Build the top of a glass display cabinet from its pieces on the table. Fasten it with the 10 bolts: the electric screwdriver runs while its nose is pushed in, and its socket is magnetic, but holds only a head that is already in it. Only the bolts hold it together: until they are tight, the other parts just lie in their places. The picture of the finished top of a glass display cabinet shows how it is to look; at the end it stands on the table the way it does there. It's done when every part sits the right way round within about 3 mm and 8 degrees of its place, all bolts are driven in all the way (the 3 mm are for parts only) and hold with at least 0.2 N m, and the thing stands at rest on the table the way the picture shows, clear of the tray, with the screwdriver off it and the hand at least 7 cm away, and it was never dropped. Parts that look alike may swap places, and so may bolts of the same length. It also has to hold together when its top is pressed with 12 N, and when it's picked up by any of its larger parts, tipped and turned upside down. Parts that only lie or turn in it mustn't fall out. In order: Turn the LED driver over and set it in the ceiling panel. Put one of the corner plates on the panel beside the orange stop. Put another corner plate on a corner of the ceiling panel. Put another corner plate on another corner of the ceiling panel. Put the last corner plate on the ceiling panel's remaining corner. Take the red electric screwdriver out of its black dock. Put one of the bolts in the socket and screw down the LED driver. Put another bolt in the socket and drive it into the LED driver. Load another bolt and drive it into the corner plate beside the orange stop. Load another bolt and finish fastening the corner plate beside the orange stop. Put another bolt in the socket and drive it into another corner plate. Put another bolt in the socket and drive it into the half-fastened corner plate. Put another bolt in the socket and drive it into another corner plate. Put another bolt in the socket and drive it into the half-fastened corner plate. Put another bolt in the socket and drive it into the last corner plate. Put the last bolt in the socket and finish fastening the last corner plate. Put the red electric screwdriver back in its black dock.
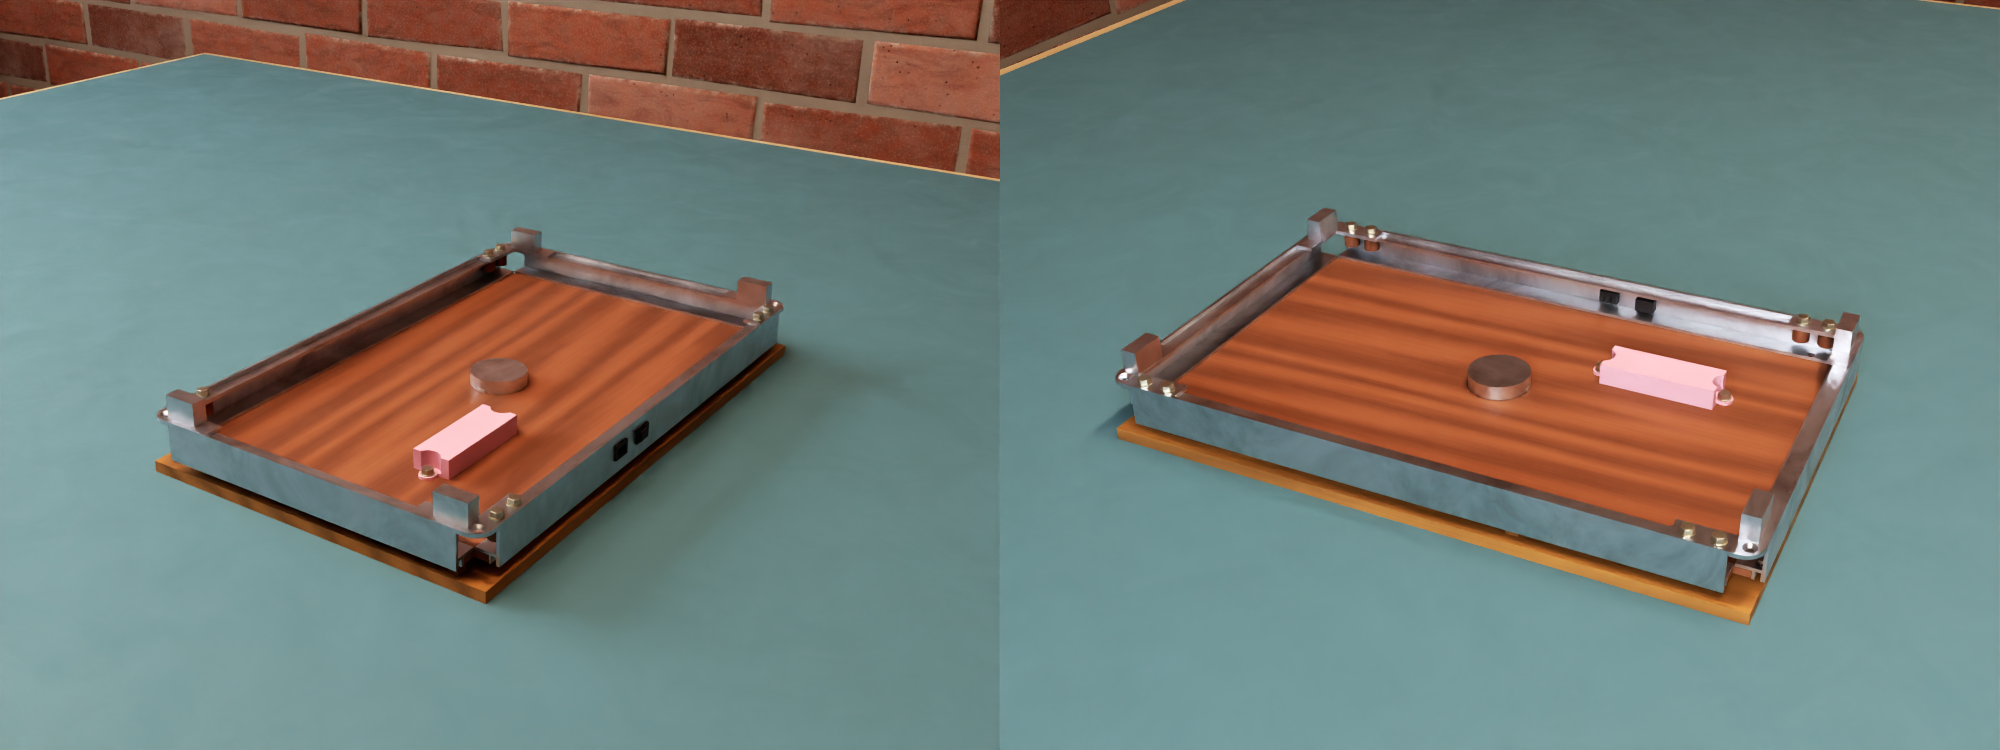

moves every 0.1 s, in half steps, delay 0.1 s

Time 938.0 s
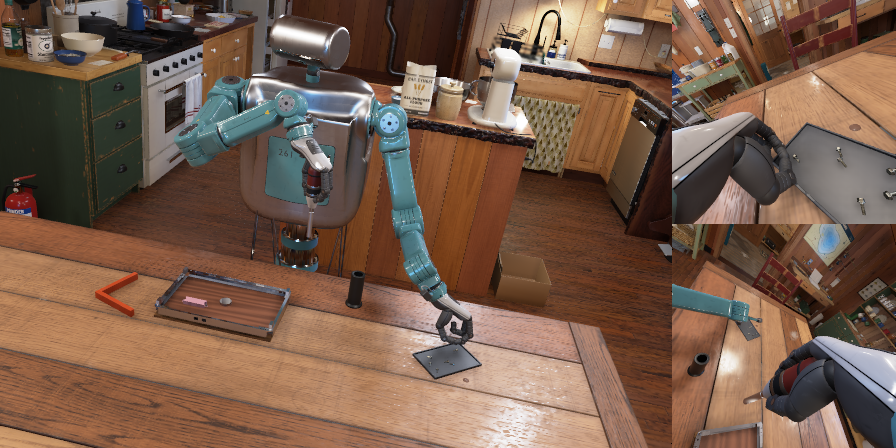C526 R506642578496600499571502430025t515525624i523566625m506566624e428629608 L607726552503594467400501494000t517460606i520449608m507456564e579683641

L500508500
L501504499
L500504500
L500504500
hold
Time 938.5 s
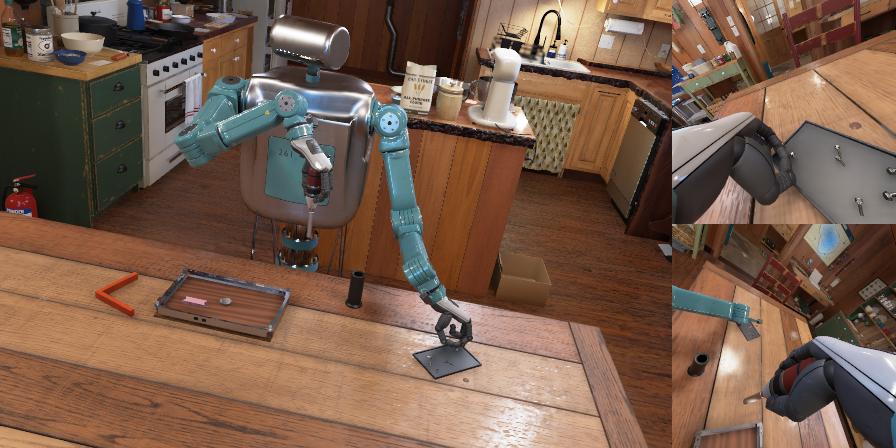C526 R506642578496600499571502430025t515525624i523566625m506566624e428629608 L606727552504594467400501492000t517460606i520449608m507456564e578683641

L500502500
L500502500
L500504500
hold
L500500500
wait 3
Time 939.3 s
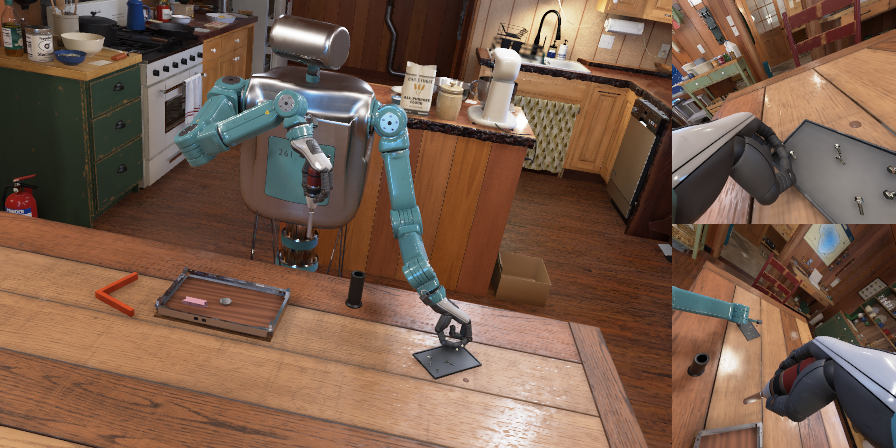C526 R506642578496600499571502430025t515525624i523566625m506566624e428629608 L606728552504594467400501492000t517460606i520449608m507456564e578683640

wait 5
L500500494
L499498487
L500496482
L501498480
L504498480
L504500480
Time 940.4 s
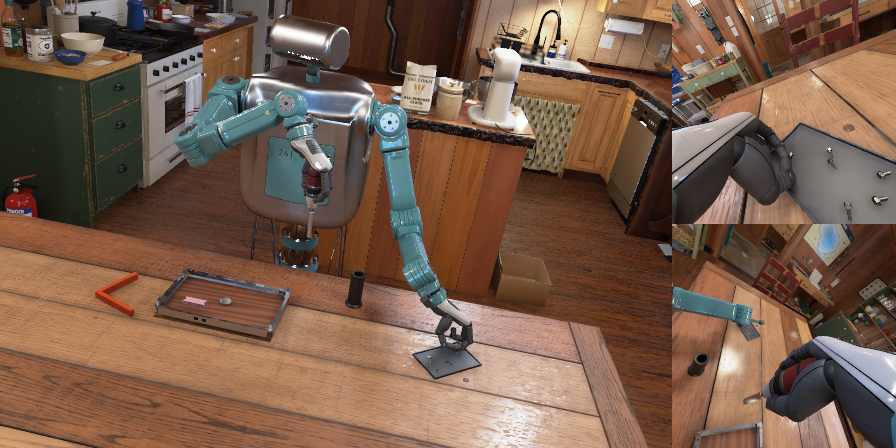C526 R506642578496600499571502429025t515525624i523566625m506566624e428629608 L607728548504594467400501492000t517460606i520449608m507456564e577682636

L502500482
L501500483
L501500489
hold
L501490507t501498499i500501499m500500501
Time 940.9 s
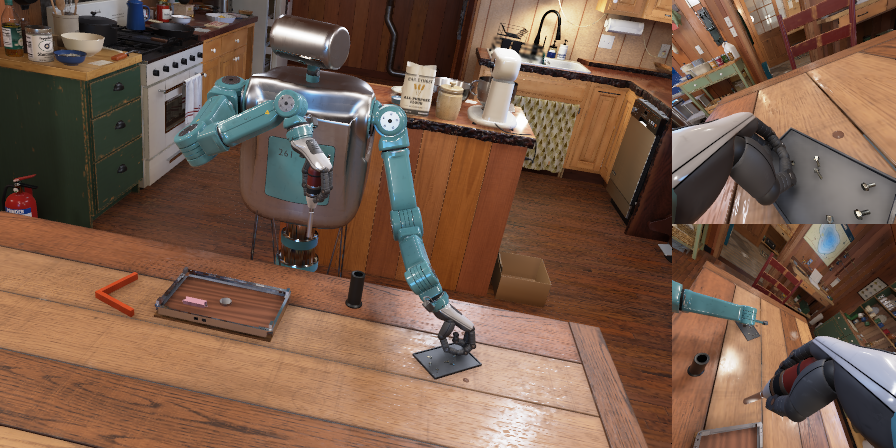C526 R506642578496600499571502430025t515525624i523566625m506566624e428629608 L607728544504594467400501492000t517460606i520449608m507456564e577680632

L499480517t500502499i499496499m500501505
L500480521500500503500t500505500i499492500m500502508
L502484523500502506500t500506500i499493500m500501508
L503490516i499495501
L500492506
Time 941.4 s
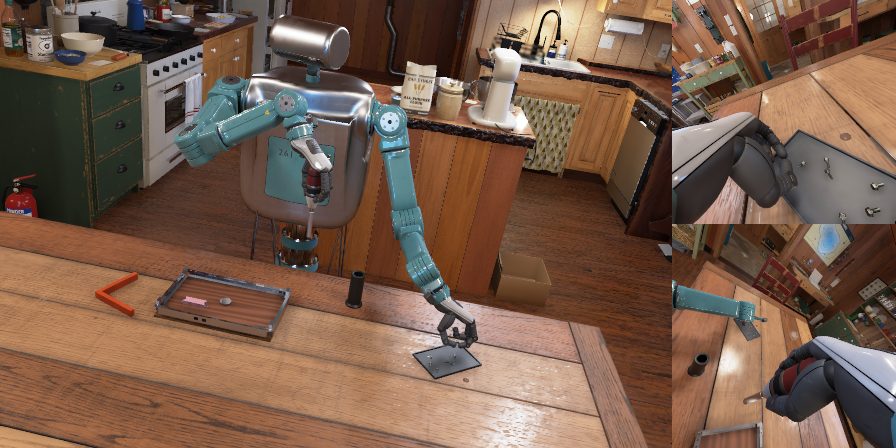C526 R506642578496600499571502430025t515525624i523566625m506566624e428629608 L607724549501594467400499493000t518465606i519442608m507457573e578682638

hold
hold
hold
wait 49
L499500499
L499502496500502500500
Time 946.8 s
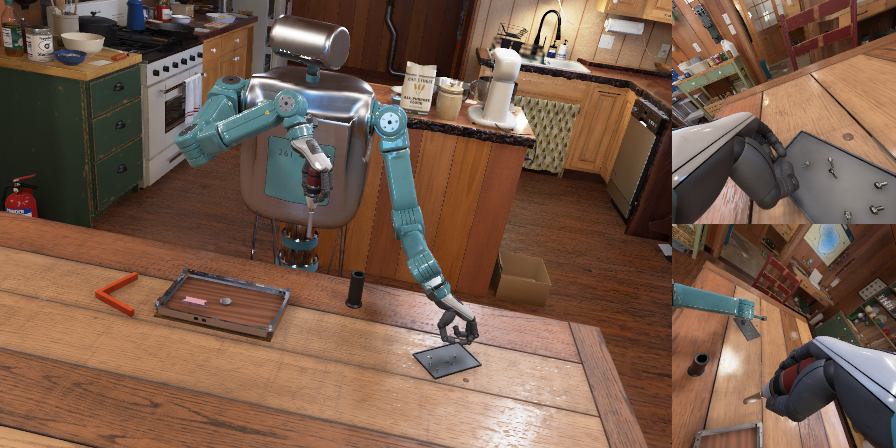C526 R506642578496600499571502430025t515525624i523566625m506566624e428629608 L607723549501594467400499493002t518466606i518440608m507457574e578682637

L498504491
L498506491
L495506491500502500500
L495506491
L496506490500502500500
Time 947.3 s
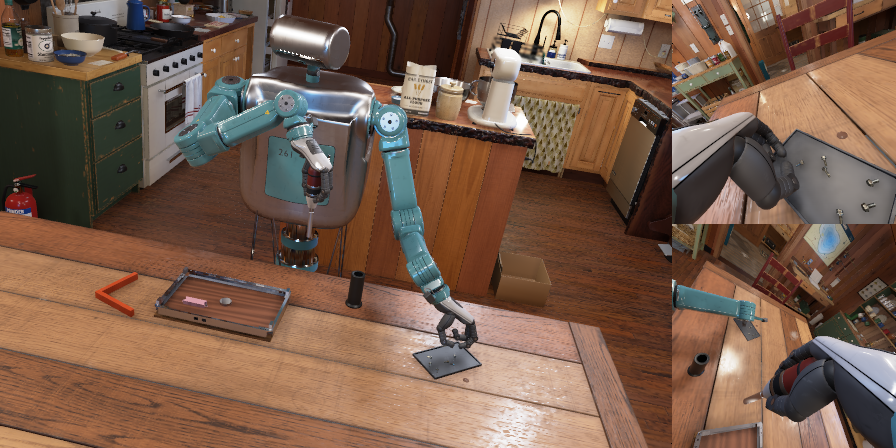C526 R506642578496600499571502430025t515525624i523566625m506566624e428629608 L606724547501594467400499495002t518466606i518440608m507457574e578682636

L498506489
L498508491
L497508494
L497508494500502500500
L499506496
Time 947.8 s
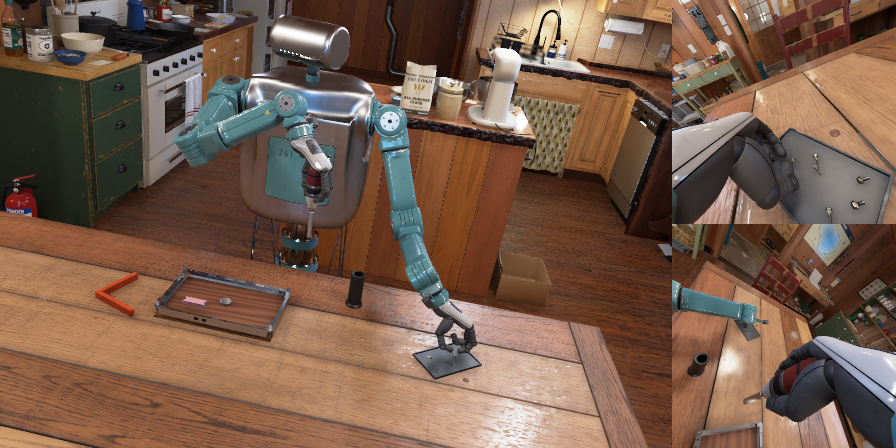C526 R506642578496600499571502430025t515525624i523566625m506566624e428629608 L606726544500594467400499496002t518466606i518440608m507457574e577681634

L500506497
L500506500
L500506500
hold
L500502500
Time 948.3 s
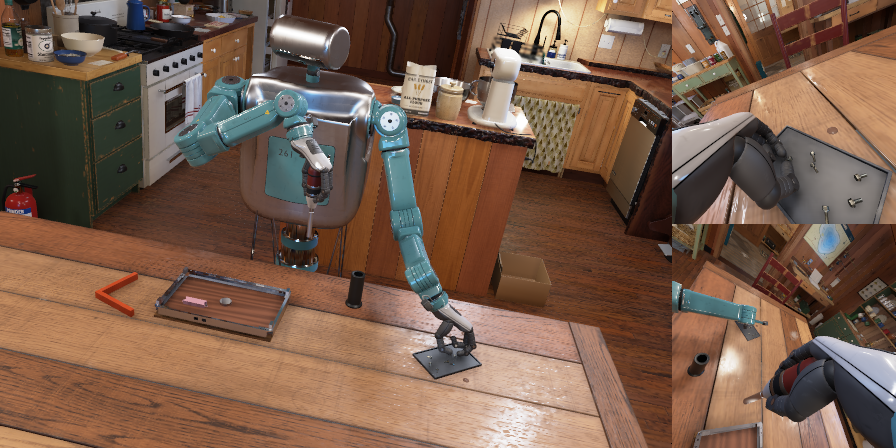C526 R506642578496600499571502430025t515525624i523566625m506566624e428629608 L605728544500594467400499496002t518466606i518440608m507457574e577681633

L500502500
L500504500
hold
L500504500
L500500500
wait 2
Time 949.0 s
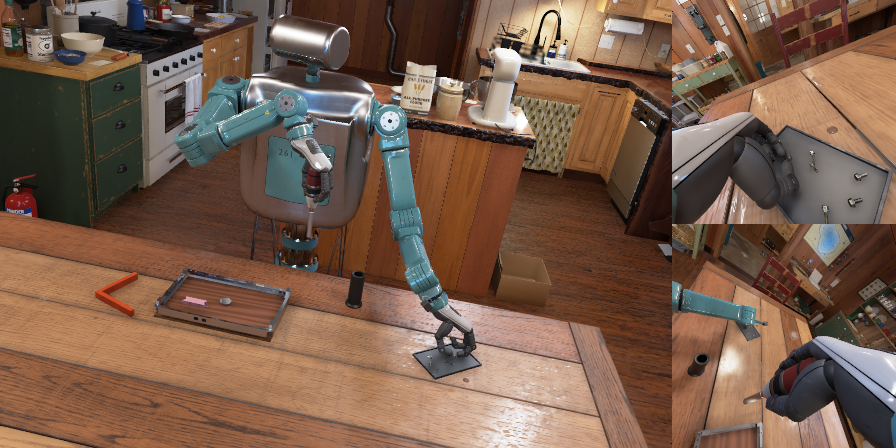C526 R506642578496600499571502430025t515525624i523566625m506566624e428629608 L605728544500594467400499496002t518466606i518441608m507457574e576681633

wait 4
L500502500
L500504500
hold
Li500499500
hold
L500504500
Lt500500501
hold
L500504500t500496501i500503501
Li500504501
hold
Lt500498500i501505500
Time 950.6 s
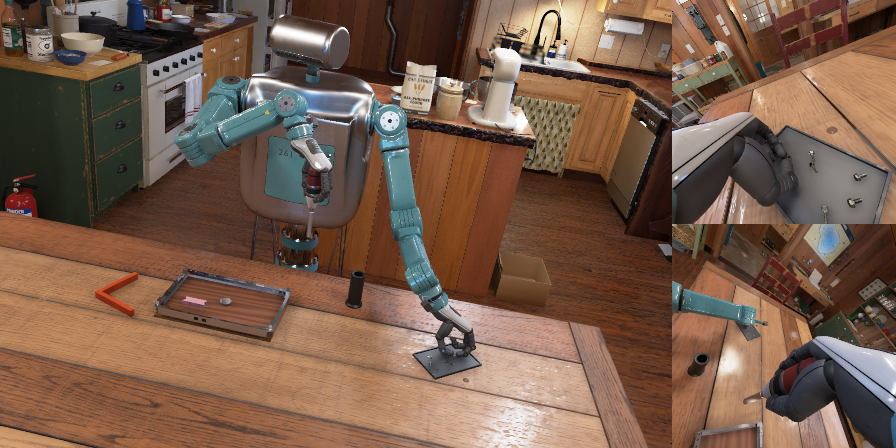C526 R506642578496600499571502430025t515525624i523566625m506566624e428629608 L606728544500594467400499496000t518463606i518443608m507457574e576681633

Li501505500
Lt500499500
Lt500501500i500501500
Lt500498499i500502499m500499498
Lm500500497
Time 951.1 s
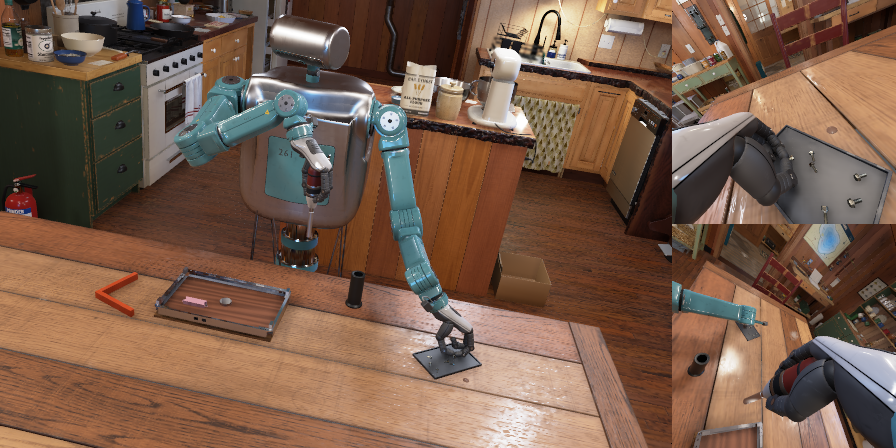C526 R506642578496600499571502430025t515525624i523566625m506566624e428629608 L606729544500594467400499496000t518461606i519448608m507457574e576681633

Lt500496498i500503498m500500497
Lt500495498i501504498m500500497
Li501505498m500500497
Lm500500497
L499502501m500500497
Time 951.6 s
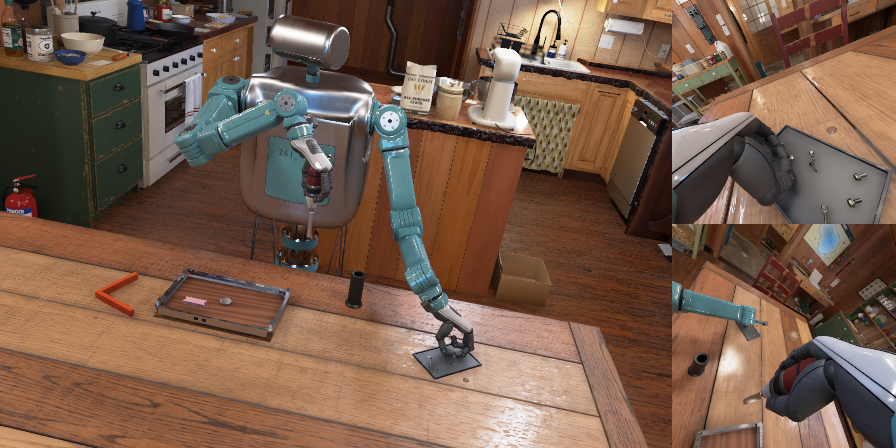C526 R506642578496600499571502430025t515525624i523566625m506566624e428629608 L606729544500594467400499496000t518461606i519448608m507456569e576681633

L499500501i501505497m500500497
L499494501m500500497
L500488500m500500497
L500484500
L500486500m500499498
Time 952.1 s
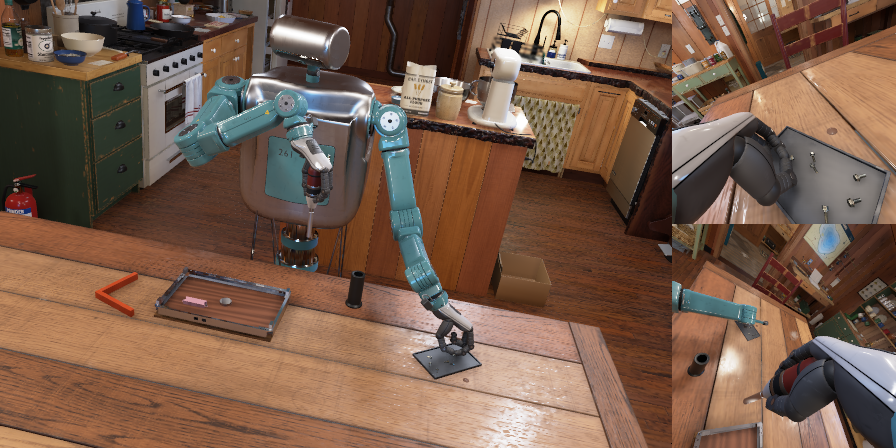C526 R506642578496600499571502430025t515525624i523566625m506566624e428629608 L605727544500594467400499497000t518461606i520448608m507456564e576681633

L501490501
Lm500499499
L500498500
hold
hold
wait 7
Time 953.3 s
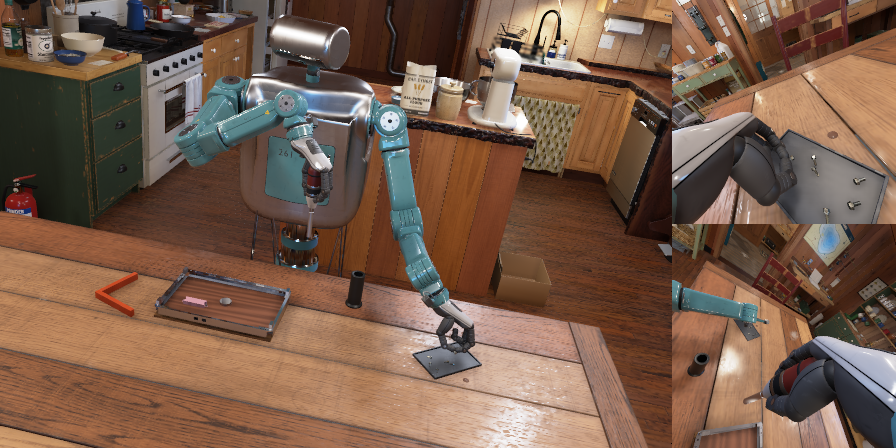C526 R506642578496600499571502430025t515525624i523566625m506566624e428629608 L605725544500594467400499496000t518461606i520448608m507455563e577681633

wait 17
Lt501495498
hold
hold
Lt501495497
hold
hold
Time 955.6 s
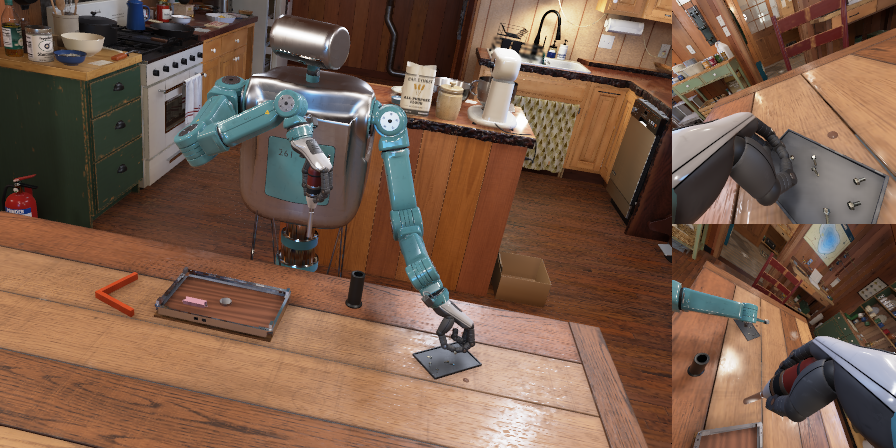C526 R506642578496600499571502430025t515525624i523566625m506566624e428629608 L605725544500594467400499496000t518461606i520448608m507455563e577681633

hold
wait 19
R504502504496504493500 L494484503500502503500
R508508512491508481500 L484460503497508506500
R511514515489510475500 L467444508494516511500
R512516511490510477500 L451440515491524519500
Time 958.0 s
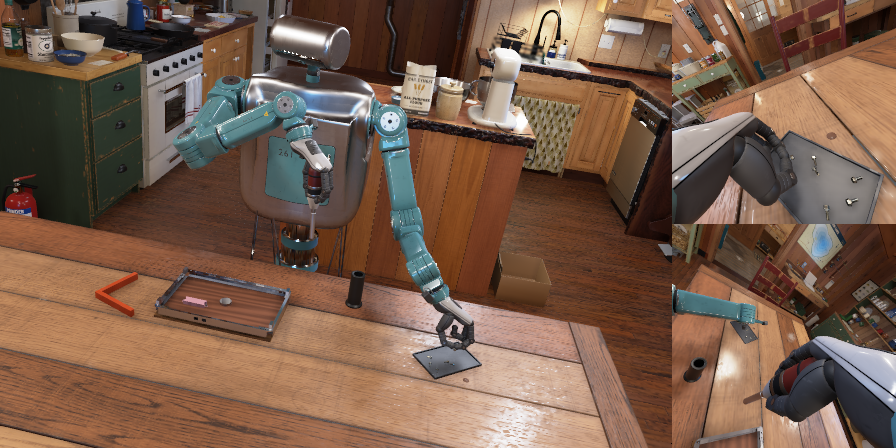C526 R507643578502600496569496428025t515525624i523566625m506566624e426632609 L604721544497594466400497499000t518461606i520448608m507455563e577681634

R513522502494508484500 L437442522490534528500
R513526496498504491500 L426446526488540532500e517510549
R509520495499502496500 L419450530487546536500
R503508497 L416454530485550537500
L412458528485552540500
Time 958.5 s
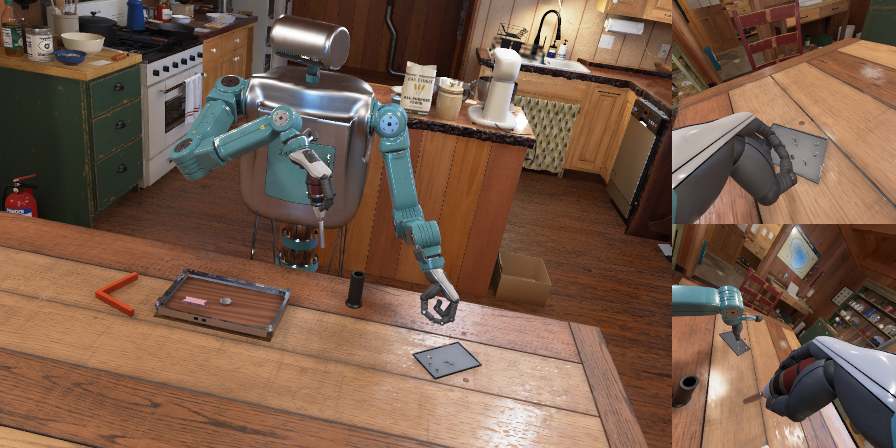C526 R511648579515598490563483424025t515525624i523566625m506566624e424641612 L585706550464586463408475530000t518461606i520448608m507455563e580684646

L409464528486556545500
L409470528486560547500
R500498500 L409476531486562547500
L408484529486564550500
L407490528487568555500
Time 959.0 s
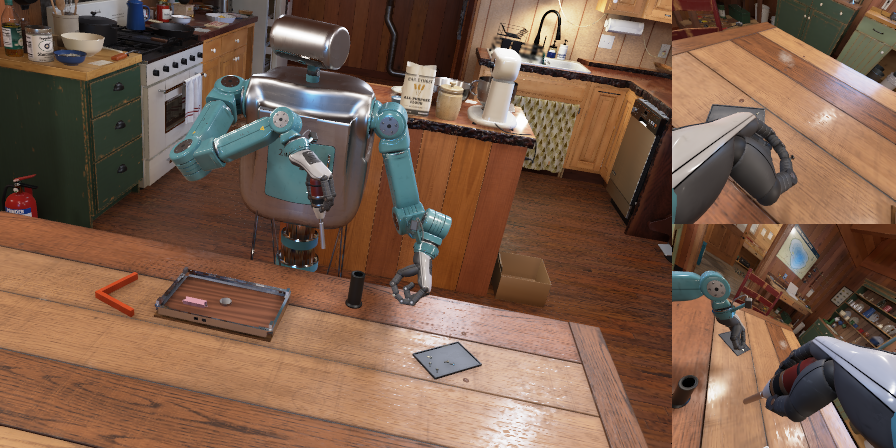C526 R511649579515598490563483424025t515525624i523566625m506566624e424641612 L560696559421559484450453573000t518461606i520448608m507455563e582685653

L404492528489570556500
L405494529490572558500
L405492529490572560500
L407488528490570560500
L412484522491564556500
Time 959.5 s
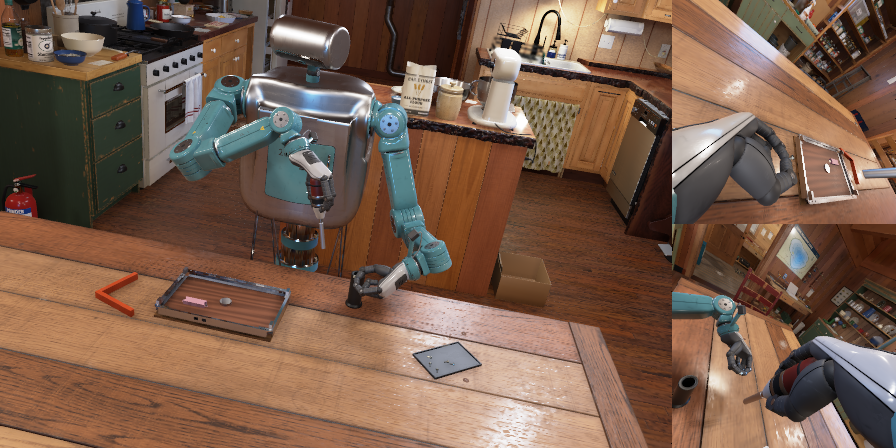C526 R511649579515598490563483424025t515525624i523566625m506566624e424641612 L532692570410510543536458584000t518461606i520449608m507455563e575683639

L420480521493558552500
L432478521495550545500e463470423
L442478520495542537500e475466434
L463486512497528524500
L483494505
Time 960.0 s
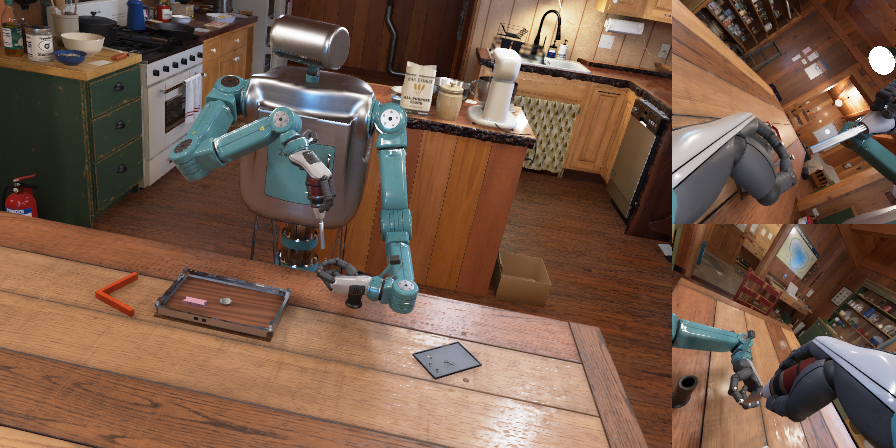C526 R510649579515598490563483424025t515525624i523566625m506566624e424641612 L516686576439483577579486559000t518461606i520449607m507455563e567678623

hold
hold
hold
hold
hold
hold
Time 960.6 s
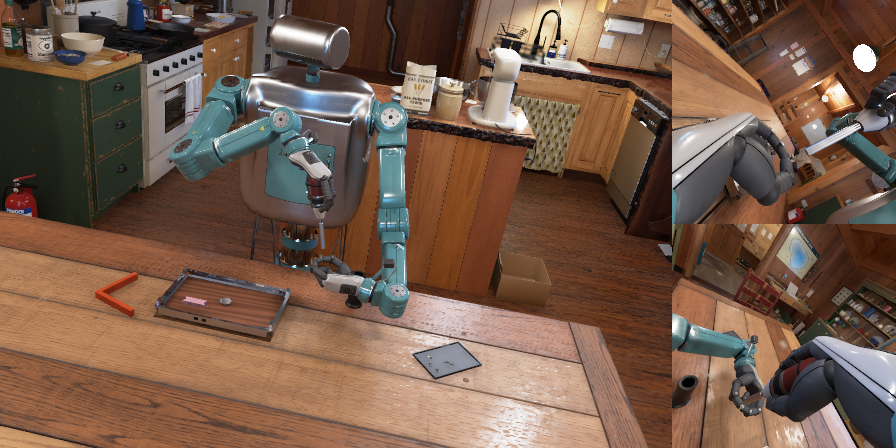C526 R511649579515598490563483424025t515525624i523566625m506566624e424641612 L514685577444480580583489555000t518461606i520449607m507455563e565676620

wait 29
Lt501495497
hold
hold
hold
hold
hold
hold
hold
hold
hold
hold
Li500504498
hold
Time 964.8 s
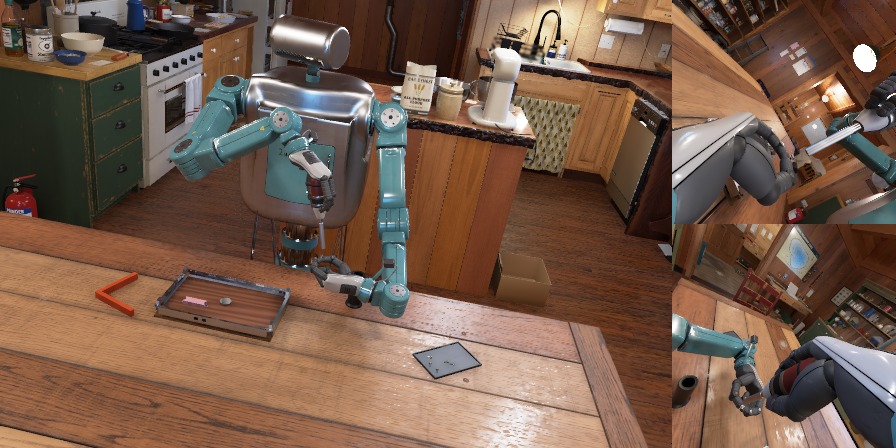C526 R511649579515598490563483424025t515525624i523566625m506566624e424641612 L514685577444480580583489555000t518461606i520449607m507455563e565676620

hold
hold
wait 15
L500498500
L501494501
L503490500
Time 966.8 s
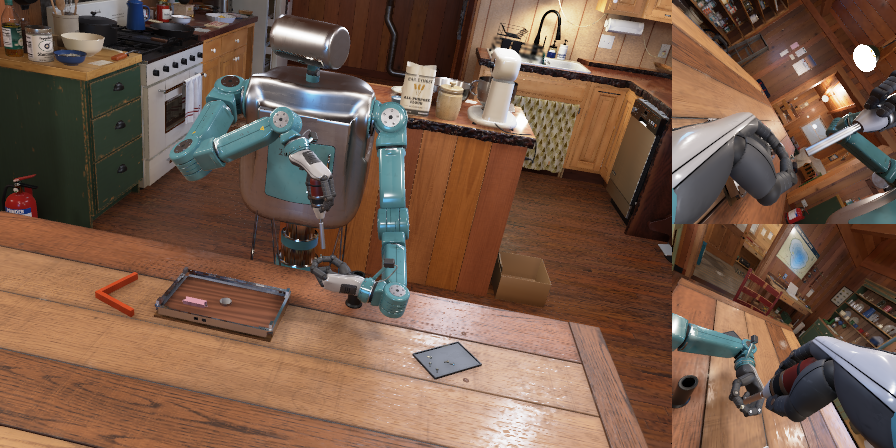C526 R511649579515598490563483424025t515525624i523566625m506566624e424641612 L514684577444480580583489555000t519461606i519449607m507455563e565676620

L504488499
L504486499
L504488499
L503488500
L503490500
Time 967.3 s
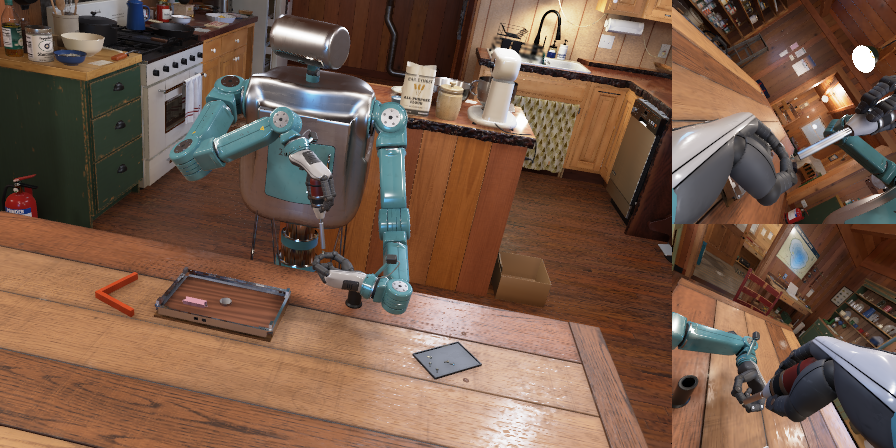C526 R511649579515598490563483424025t515525624i523566625m506566624e424641612 L515681577444480580583489555000t519461606i519449607m507455563e566677621

L501494501
L500496503
hold
L499498501
hold
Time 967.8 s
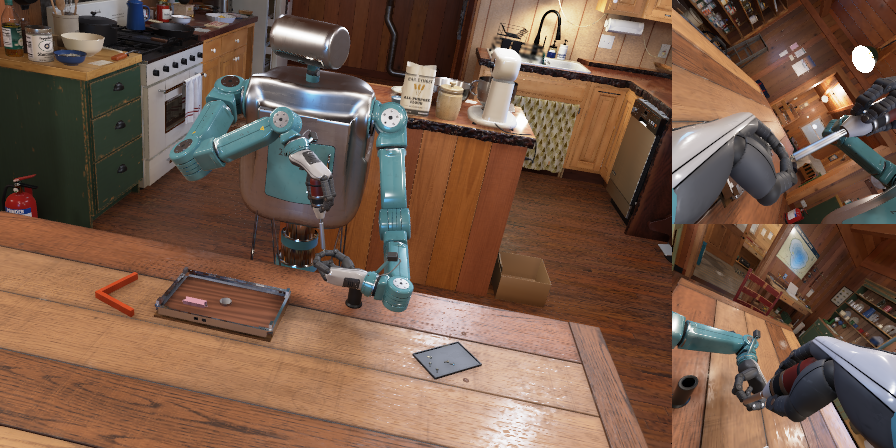C526 R511649579515598490563483424025t515525624i523566625m506566624e424641612 L516680577444480580583489555000t519461606i519449607m507455563e566677622

L499498501
hold
L499498501
hold
L499500501
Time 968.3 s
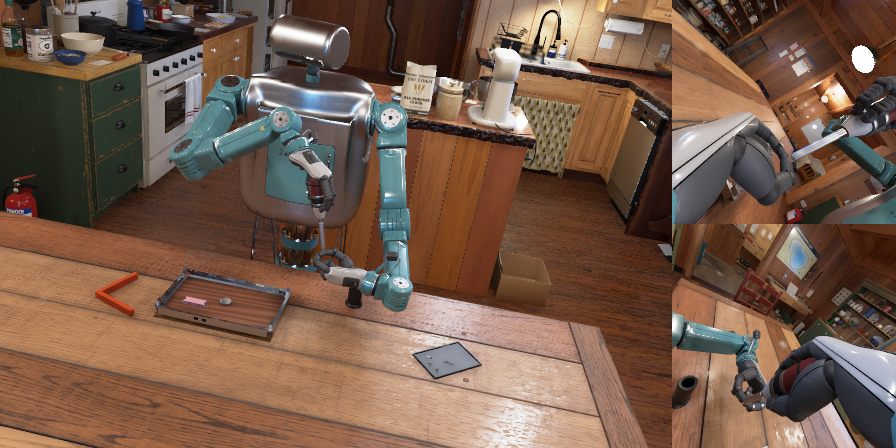C526 R511649579515598490563483424025t515525624i523566625m506566624e424641612 L515680577444480580583489555000t519461606i519449607m507455563e566677622

L499500501499504499500e507496496
L499498501497510497500t500495497
L500498500497516494500e512476468
L500498500497520494500e512468462
L501498499499516496500
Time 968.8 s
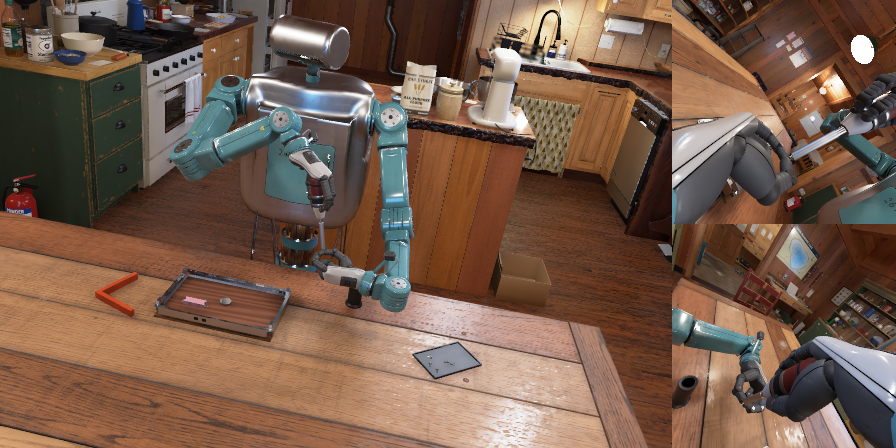C526 R511649579515598490563483424025t515525624i523566625m506566624e424641612 L515680578451483585587488548000t518461606i519449607m507455563e567675619

hold
hold
hold
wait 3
L500500500
hold
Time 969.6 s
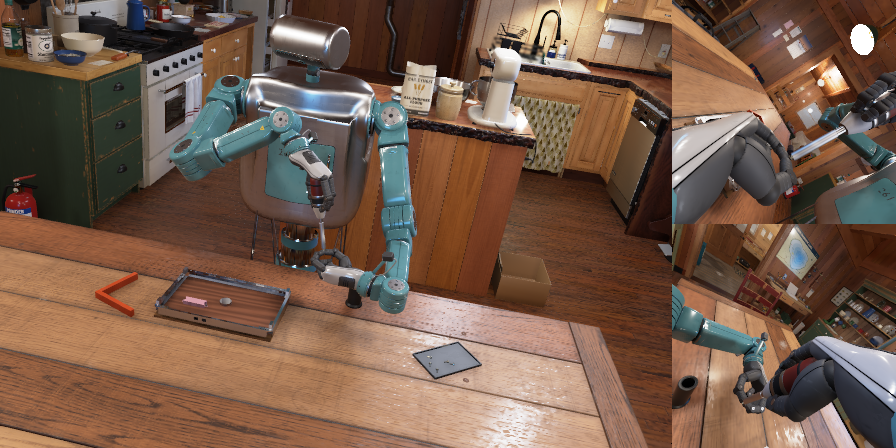C526 R511649579515598490563483424025t515525624i523566625m506566624e424641612 L516680577455484588589487543000t518461606i519449608m507455563e568672615

hold
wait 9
L500500500499494501500
L500500500497488500500
L501500501496484501500
L501500501497482503500
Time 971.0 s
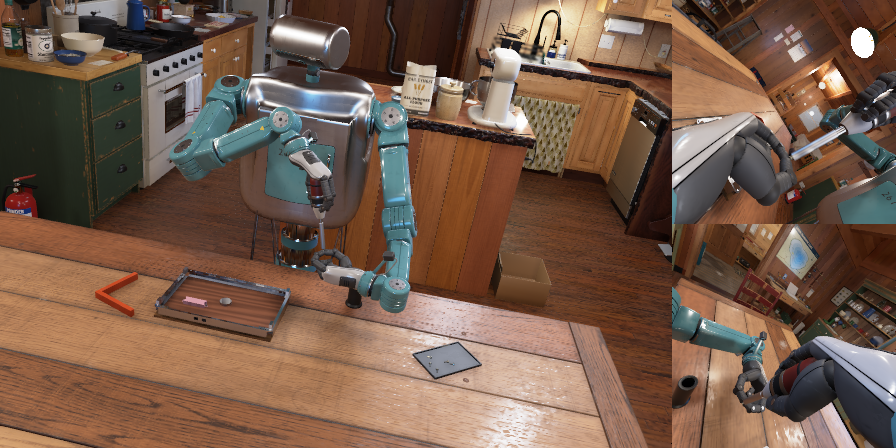C526 R510649579515598490563483424025t515525624i523566625m506566624e424641612 L515680577451484586587488547000t518461606i519449608m507455563e569673617

L500500500497476503500e523522541
L500500500494470503500
L501500501493466504500
L501500501493464504500
L501500501496464504500
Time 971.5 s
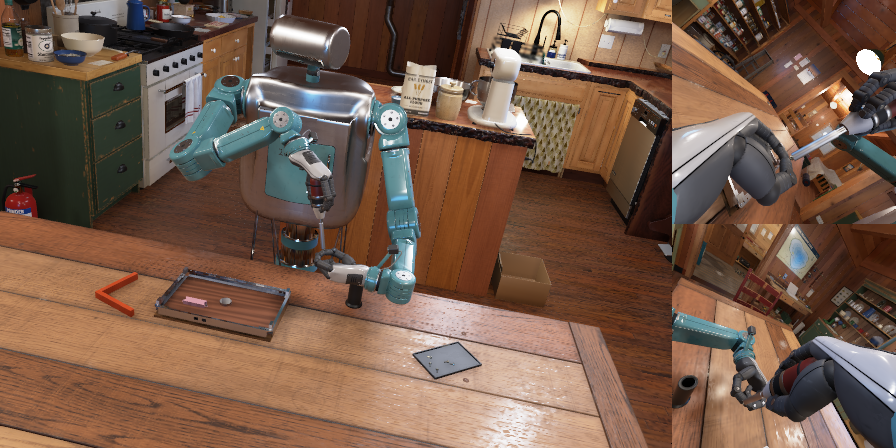C526 R511649579515598490563483424025t515525624i523566625m506566624e424641612 L515680577433487573574492567000t518461606i519449608m507455563e574679628

L501500501496466504500
L501500501493466504500
L503500503493468504500
hold
L500500500503502500500
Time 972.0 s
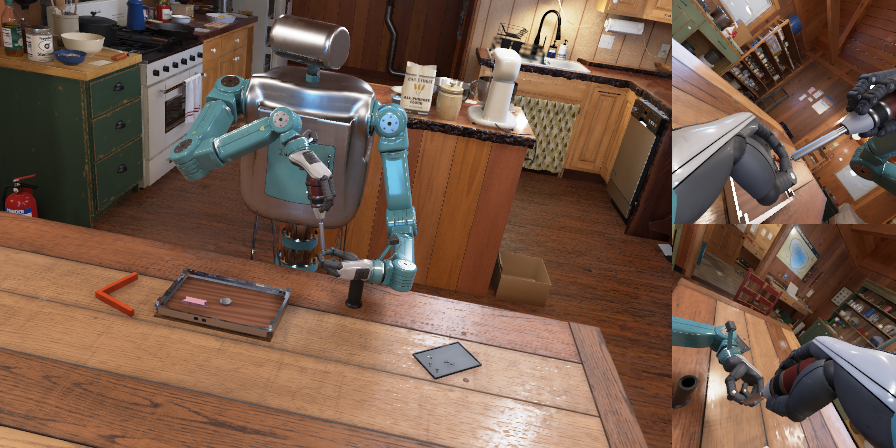C526 R511649579515598490563483424025t515525624i523566625m506566624e424641612 L515680576414489549550499587000t518461606i519449608m507455563e575685645

L499500499504520499500
L499500499506528497500
L500500500503520497500
L500498500501508499500i501503498
hold
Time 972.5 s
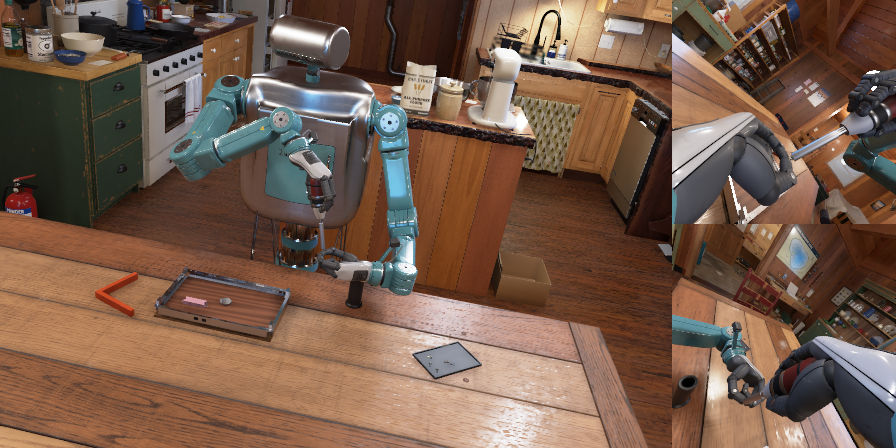C526 R511649578515598490563483424025t515525624i523566625m506566624e424641612 L515680577420488559560496580000t518461606i519449608m507455563e575683639

hold
Rt503532488 L500500500
hold
hold
Rm500487494
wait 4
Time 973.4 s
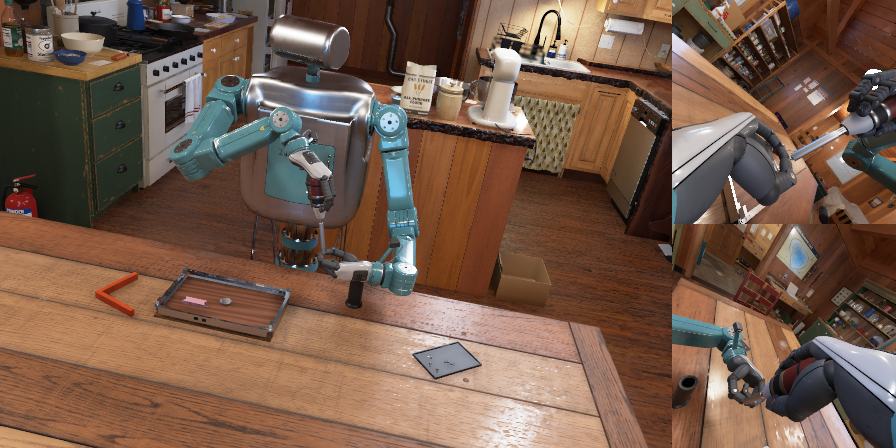C526 R511649579515598490563483424025t515525624i523566625m506566624e424641612 L515680577421488560560496580000t518460606i520449607m507455563e575683638

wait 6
L500500500500498500500
L501500501499492501500
L501498501496486501500
L501498501496482501500
L501500501497480503500
L500500503496472504500
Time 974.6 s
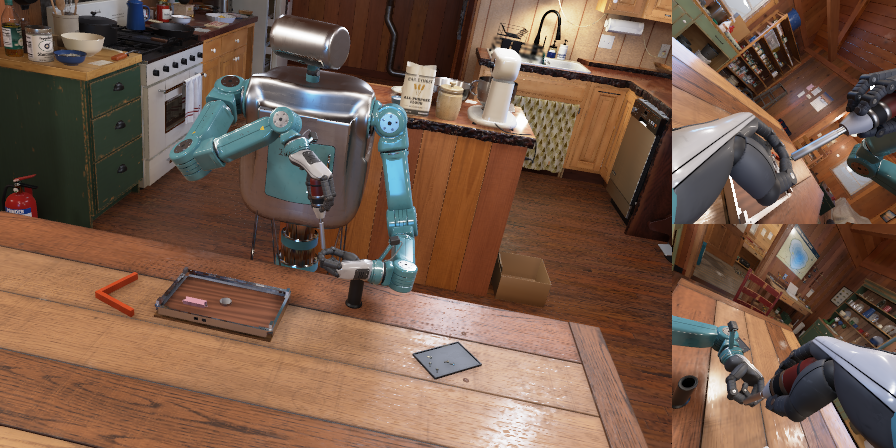C526 R511649579515598490563483424025t515525624i523566625m506566624e424641612 L515680577415488551552498586000t518460606i520449607m507455563e575685645

L500500503493466504500
L501498501493464504500
L501498501493464504500e487510563
L500500503493462504500t501495496e494506562
L500502503493462504500t501494496i500504498e493502561
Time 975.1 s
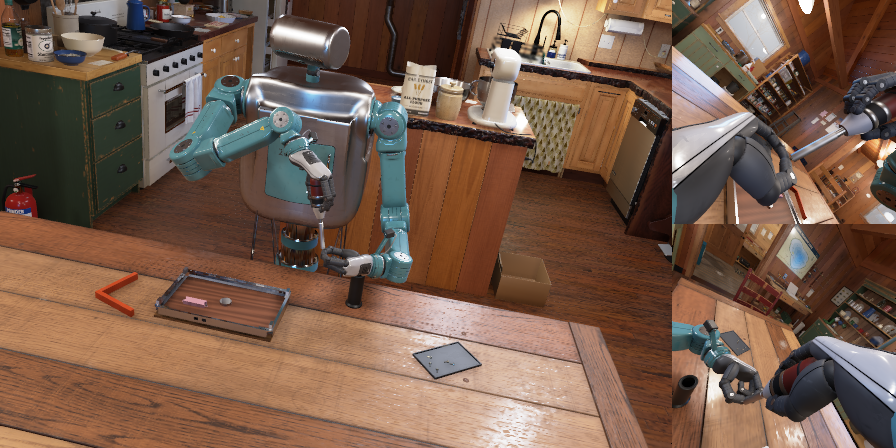C526 R510649579515598490563483424025t515525624i523566625m506566624e424641612 L514680576404488527526504596000t518460606i520448607m507455563e571688658

L500502503494464505500t501494497e486500556
L499502501496468504500e486500547
L499500501499486501500
L500498500501506499500e523496490
R500498500500500500500 L499498499504522499500
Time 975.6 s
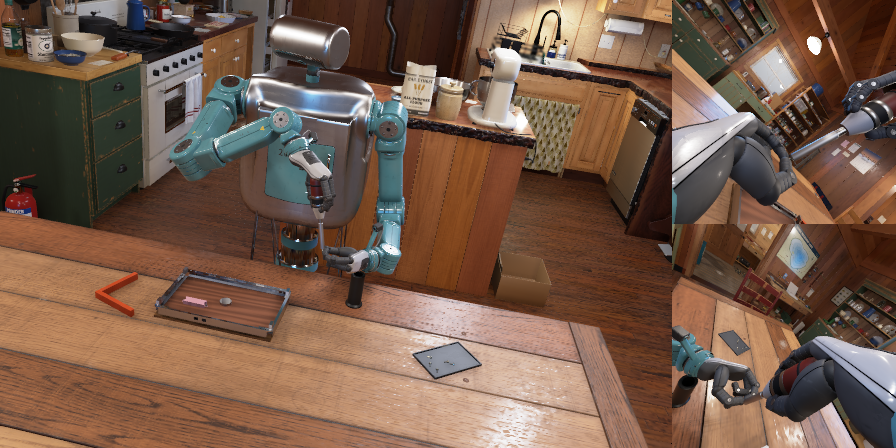C526 R510649579515598490563483424025t515525624i523566625m506566624e424641612 L514680575401486501500509600000t518460606i519448608m507455563e571688669

L499500499504526499500
L500500500503518497500
hold
hold
hold
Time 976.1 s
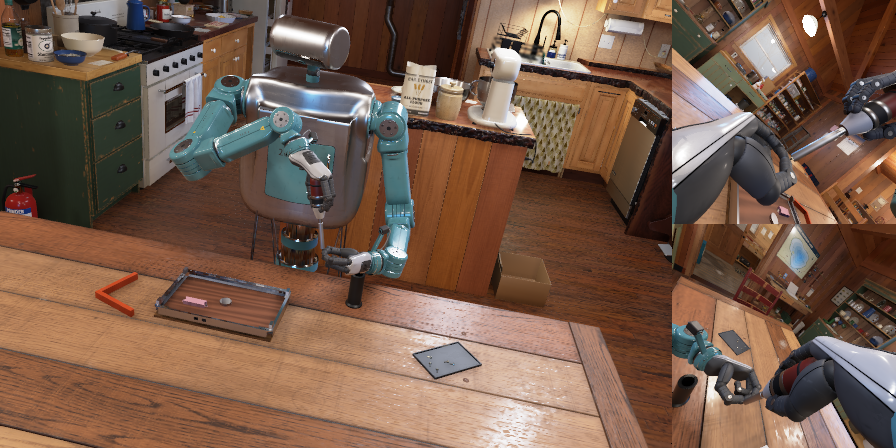C526 R510649579514598490563483424025t515525624i523566625m506566624e424641612 L514680576402487515514507599000t518460606i519448608m507455563e576687663

hold
hold
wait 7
Rm500487495
hold
hold
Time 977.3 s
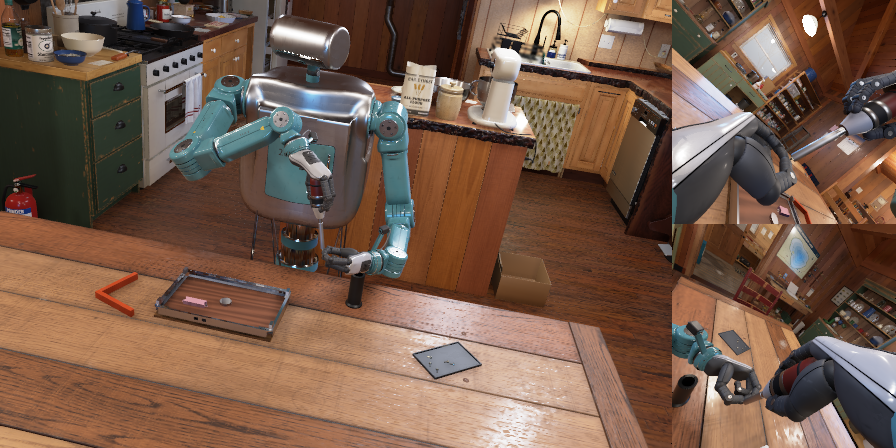C526 R510649579514598490563483424025t515525624i523566625m506566624e424641612 L514680576402487515514507599000t518460606i519448608m507455563e576687663

hold
L499500501500502500500
L497500500501508501500
L499500499503514500500
L499498499503516497500
L499498499503520497500
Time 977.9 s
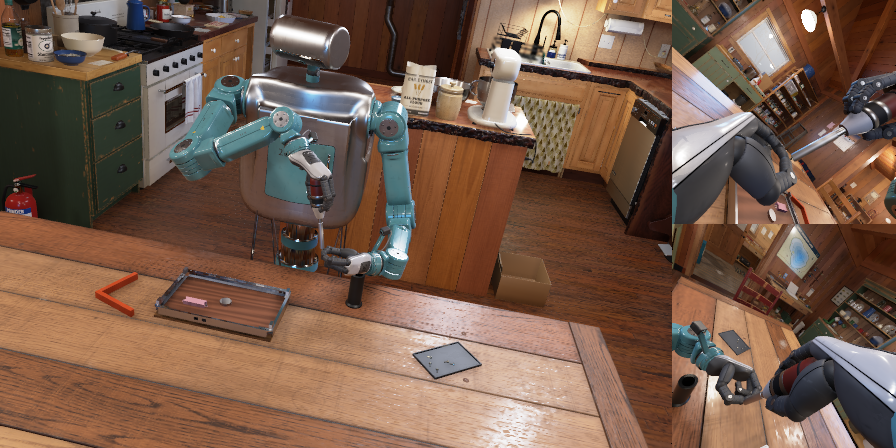C526 R510649579514598490563483424025t515525624i523566625m506566624e424641612 L514680576403487520519506598000t518460606i519448608m507455563e577687660

R501498501 L499500499506526497500
L499500499506530497500
L499500499506530497500i501505498
L499500499504530496500
L499500499506532495500
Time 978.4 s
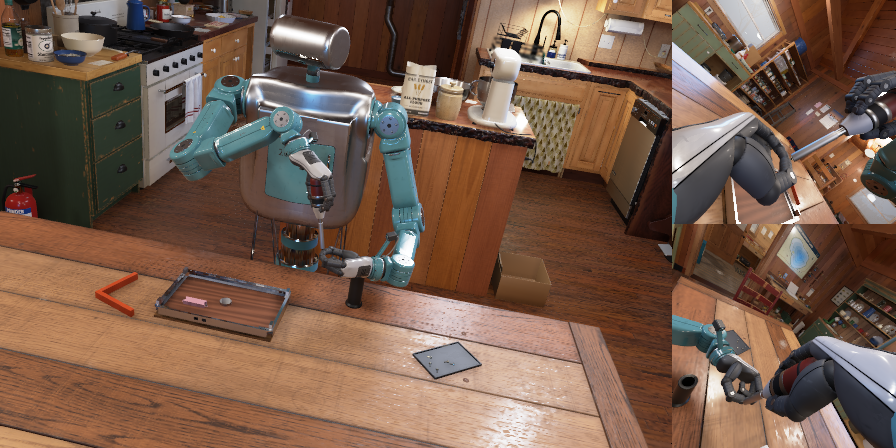C526 R510649579514598490563483424025t515525624i523566625m506566624e424641612 L514680576410487541541501591000t518460606i519448608m507455563e581684649

L500498500504524496500
L500498500501506499500i501505497
L500498503499488501500t500495498i501505497
L500498503494476503500t500496498
L501498501494474503500e504510543
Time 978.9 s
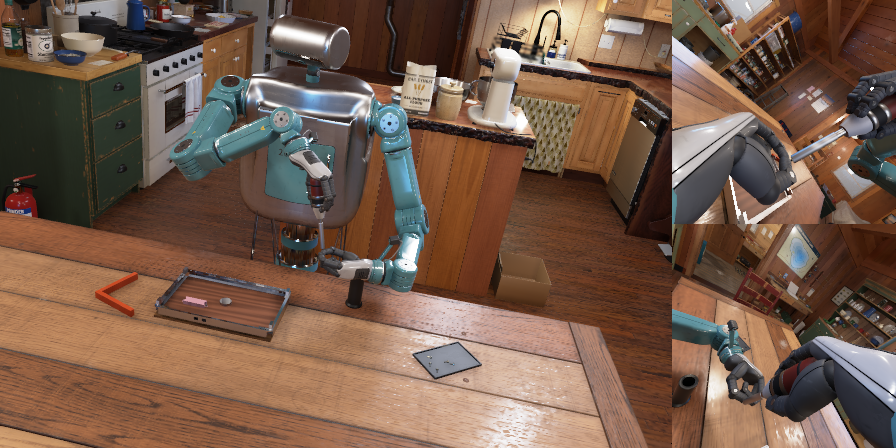C526 R510649579514598490563483424025t515525624i523566625m506566624e424641612 L515680576415488551552498585000t518459605i520449608m507455563e582682643

Lt500497499i500503498m500500502
Li500504498
Lt500496498
Lt501495498i501505497
Lt501497499i501503498
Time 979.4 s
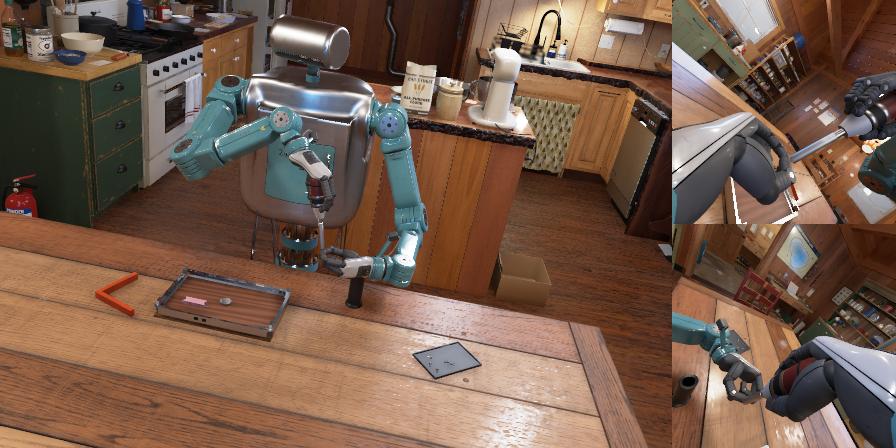C526 R510649579514599490563483424025t515525624i523566625m506566624e424641612 L515679576410488542542501591000t518459606i519449608m507455564e583684648

Lm500500501
Lt500497499m500501502
Li500504497
Lt500496498
Li501505497m500499499
Lm500499498
Lt501497499i501504498
Lm500500501
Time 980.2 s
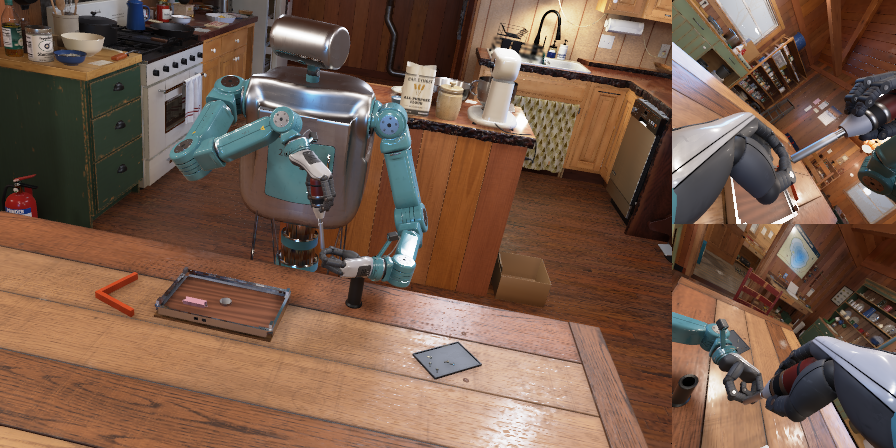C526 R510649579514598490563483424025t515525624i523566625m506566624e424641612 L515679576410488542542501591000t518459606i520449608m507455565e582684648

Lt500497498
Lt500496498i500505497m499500500
Li501505497m500500499
Lm500500498
Rt504533487 Lt501497499i501504498m500500499
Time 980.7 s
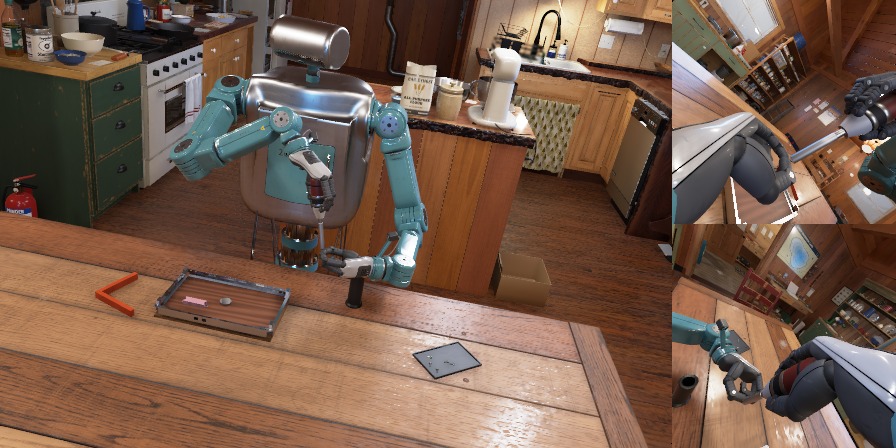C526 R510649579514599490563483424025t515525624i523566625m506566624e424641612 L515679576410488542542501591000t518459606i520449608m507455565e582684648

L500500500497500497500i500503498m500500501
L500498500494498487500t500496498i500504497
L503498500490498480500m500501500
L503500500491498478500m500500499
L501502499492500483500t501497499i501504498
